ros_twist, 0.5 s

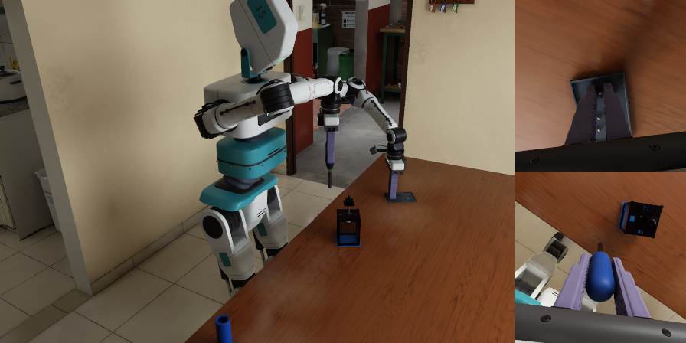R 357 26 1042, 0 0 -100, 48 -88 0, 32. L 480 350 776, 0 0 -100, -53 85 0, 11. Base. Camera 1050 -1384 1700, -53 74 -41, 82 56 -5

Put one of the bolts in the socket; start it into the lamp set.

right_twist: {linear: {x: 0.000, y: 0.000, z: 0.000}, angular: {x: 0.00, y: 0.00, z: 0.00}}
right_gripper: {position: 0.022}
left_twist: {linear: {x: 0.027, y: 0.016, z: 0.002}, angular: {x: 0.00, y: 0.00, z: 0.00}}
left_gripper: {position: 0.011}
cmd_vel: {linear: {x: 0.000, y: 0.000}, angular: {z: 0.000}}
